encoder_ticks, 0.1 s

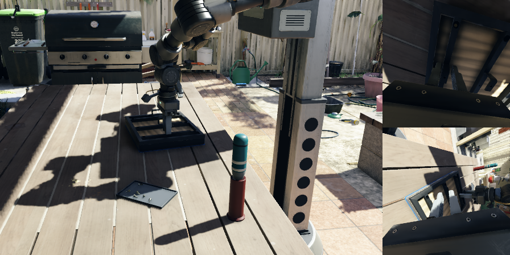R joints 31 39 -51 97 -63 9 119, 397 -118 134, -15 81 -56, 1 57 82, 15. L joints 77 10 -122 82 -55 -8 -10, 492 120 58, 0 0 -100, 12 -99 0, 26. Torso joints 855. Base. Camera 687 1414 543, -20 -92 -34, -98 21 2
2405,2497,1469,3150,1327,2150,3403,15,2928,2160,660,2979,1426,1959,1933,26,855,0,0,2048

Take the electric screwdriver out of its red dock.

2404,2497,1469,3150,1327,2150,3403,15,2931,2164,661,2987,1425,1957,1937,26,855,0,0,2048
